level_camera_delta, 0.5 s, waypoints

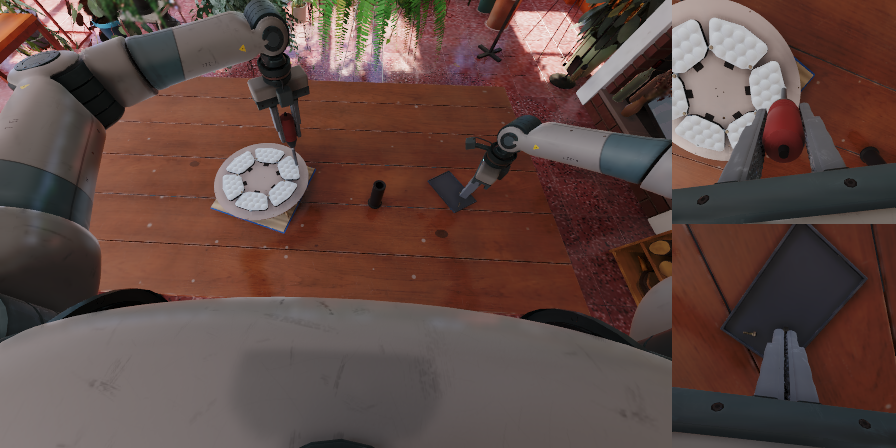R 436 687 445, -2 100 0, 54 1 84, 2. L -132 507 527, 0 100 0, 89 0 45, 36. Base. Camera 712, 0 90 43, 100 0 0

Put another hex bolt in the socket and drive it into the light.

R389478526501484537498 L500505500500500500464 B500500500
